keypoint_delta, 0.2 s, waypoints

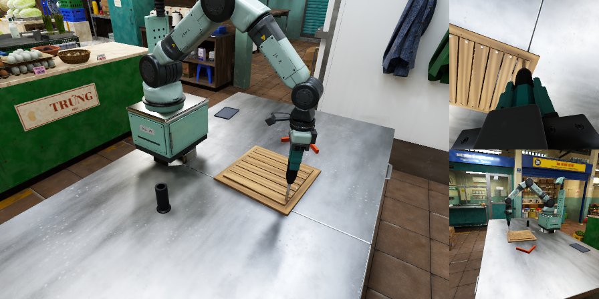R 225 465 675, 0 100 0, -12 0 -99, 32. Camera 649, 1 53 85, 100 -2 0

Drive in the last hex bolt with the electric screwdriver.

R499505501500499490502499509
